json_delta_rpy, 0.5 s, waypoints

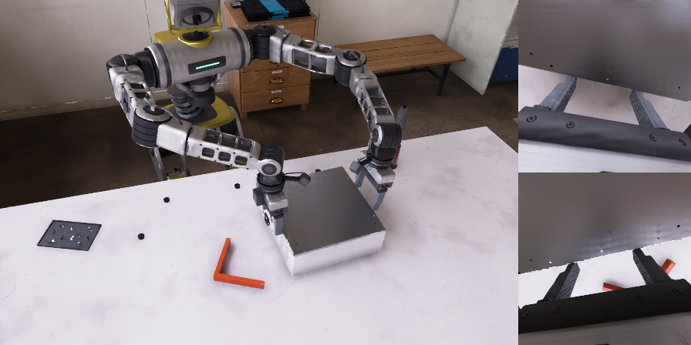R 520 -14 857, -3 6 -100, 98 -18 -4, 84. L 570 266 855, -6 -8 -100, -98 17 4, 84. Base. Camera 1214 -440 1710, -66 37 -65, 48 87 0

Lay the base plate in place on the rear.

{"right": {"position": {"x": 6.7, "y": 10.4, "z": 0.9}, "rotation": {"roll": 1.6, "pitch": -1.5, "yaw": -0.6}}, "left": {"position": {"x": 5.4, "y": -15.1, "z": -0.7}, "rotation": {"roll": -2.5, "pitch": -1.1, "yaw": -0.4}}, "base": {"forward": 0.0, "left": -0.1, "turn_left": 0.0}}
